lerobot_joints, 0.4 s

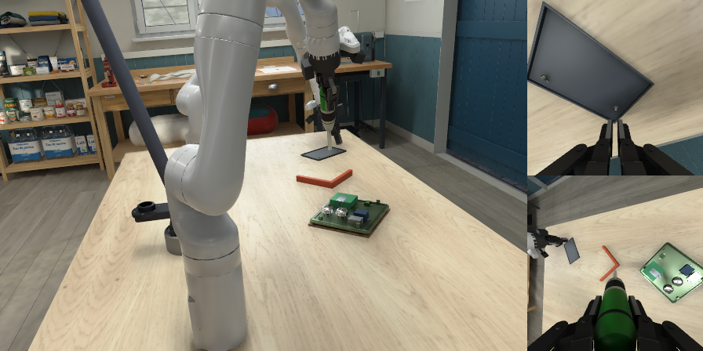R joints 30 18 -24 95 -1 41 -50, 387 110 1061, 18 44 -88, 4 -90 -44, 37. L joints -28 46 11 91 -36 41 -91, 568 584 815, 26 -13 -96, 45 89 0, 6. Camera 71 -945 1265, 12 93 -34, 99 -16 -7
{"right_j1.pos": 30.2, "right_j2.pos": 18.0, "right_j3.pos": -23.6, "right_j4.pos": 95.1, "right_j5.pos": -1.3, "right_j6.pos": 41.2, "right_j7.pos": -50.4, "right_grip.pos": 43, "left_j1.pos": -27.9, "left_j2.pos": 46.2, "left_j3.pos": 11.1, "left_j4.pos": 90.7, "left_j5.pos": -36.1, "left_j6.pos": 41.1, "left_j7.pos": -91.2, "left_grip.pos": 7}

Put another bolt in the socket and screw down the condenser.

{"right_j1.pos": 30.1, "right_j2.pos": 17.8, "right_j3.pos": -23.7, "right_j4.pos": 95.1, "right_j5.pos": -1.4, "right_j6.pos": 41.2, "right_j7.pos": -50.3, "right_grip.pos": 33, "left_j1.pos": -27.7, "left_j2.pos": 46.8, "left_j3.pos": 11.4, "left_j4.pos": 91.2, "left_j5.pos": -37.2, "left_j6.pos": 39.7, "left_j7.pos": -92.6, "left_grip.pos": 10}
